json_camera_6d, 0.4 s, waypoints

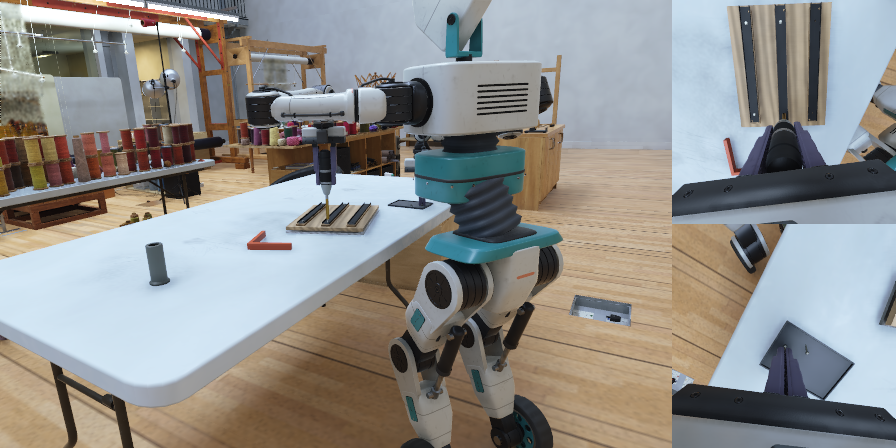R 328 -83 1730, 5 96 26, -98 -1 20, 2. L -31 -136 1430, 4 96 26, 99 0 -14, 37. Base. Camera 409, -5 -96 -26
{"right": {"position": [0.328, -0.083, 1.730], "rotation": [-0.194, 0.269, -0.944, -0.980, -0.005, 0.199], "gripper": 0.002}, "left": {"position": [-0.031, -0.136, 1.430], "rotation": [0.131, -0.263, 0.956, 0.991, -0.004, -0.137], "gripper": 0.037}, "base": [0.000, 0.000, 0.000]}

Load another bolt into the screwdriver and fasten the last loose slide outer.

{"right": {"position": [0.329, -0.081, 1.731], "rotation": [-0.194, 0.270, -0.943, -0.980, -0.004, 0.200], "gripper": 0.000}, "left": {"position": [-0.033, -0.135, 1.429], "rotation": [0.131, -0.263, 0.956, 0.990, -0.010, -0.138], "gripper": 0.010}, "base": [0.000, 0.000, 0.000]}
